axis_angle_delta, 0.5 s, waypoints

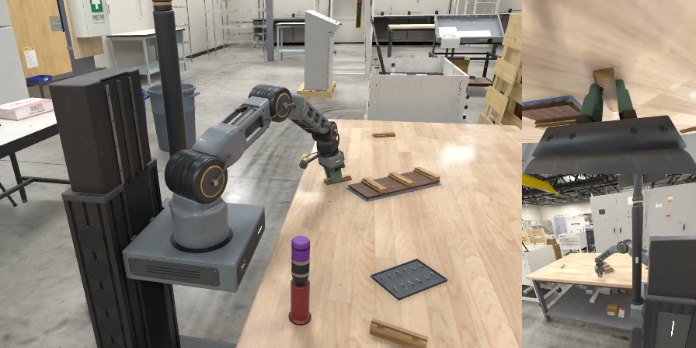R 354 561 18, 20 15 -97, -59 81 0, 24. Base. Camera 433 -851 616, -23 90 -38, 97 23 -3

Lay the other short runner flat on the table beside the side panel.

position: 0.0 0.0 0.0; rotation: -0.23 0.97 0.12 0.1; gripper: 3.9
base: 0.0 0.0 0.0
